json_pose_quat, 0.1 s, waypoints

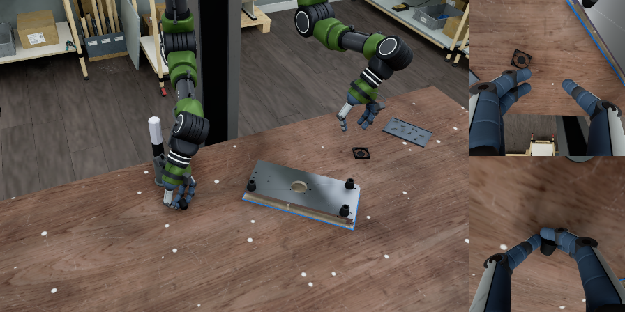R 407 -433 780, 0 1 -100, -32 95 1, 8, tips 0 -15 145, 12 0 143, -12 21 147. L 546 95 914, 0 0 -100, -26 -97 0, 44, tips 0 31 146, 12 -30 146, -12 -30 147. Base. Camera 1125 -775 1683, -59 44 -68, 58 81 2
{"right": {"position": [0.407, -0.433, 0.780], "rotation": [0.000, 0.165, -0.986, -0.004], "gripper": 0.008, "thumb": [0.000, -0.015, 0.145], "index": [0.012, 0.000, 0.143], "middle": [-0.012, 0.021, 0.147]}, "left": {"position": [0.546, 0.095, 0.914], "rotation": [0.001, 0.991, -0.131, 0.001], "gripper": 0.044, "thumb": [0.000, 0.031, 0.146], "index": [0.012, -0.030, 0.146], "middle": [-0.012, -0.030, 0.147]}, "base": [0.000, 0.000, 0.000]}

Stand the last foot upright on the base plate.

{"right": {"position": [0.411, -0.428, 0.811], "rotation": [-0.003, 0.161, -0.987, -0.007], "gripper": 0.000, "thumb": [0.000, -0.009, 0.142], "middle": [-0.012, 0.008, 0.143]}, "left": {"position": [0.534, 0.057, 0.946], "rotation": [0.101, 0.984, -0.135, -0.058], "middle": [-0.012, -0.031, 0.146]}}
